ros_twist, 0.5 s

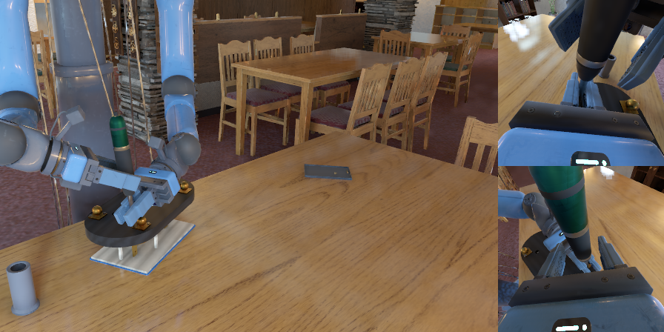R 512 -116 213, 15 89 -43, 99 -14 7, 62. L 528 -132 137, 46 -83 -32, -89 -45 -9, 14. Base. Camera 1291 -403 573, -74 55 -38, 58 81 3

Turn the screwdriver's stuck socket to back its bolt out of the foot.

right_twist: {linear: {x: 0.000, y: 0.000, z: 0.000}, angular: {x: 0.00, y: 0.00, z: 0.00}}
right_gripper: {position: 0.062}
left_twist: {linear: {x: 0.001, y: 0.000, z: -0.001}, angular: {x: 0.00, y: 0.00, z: 0.08}}
left_gripper: {position: 0.000}
cmd_vel: {linear: {x: 0.000, y: 0.000}, angular: {z: 0.000}}
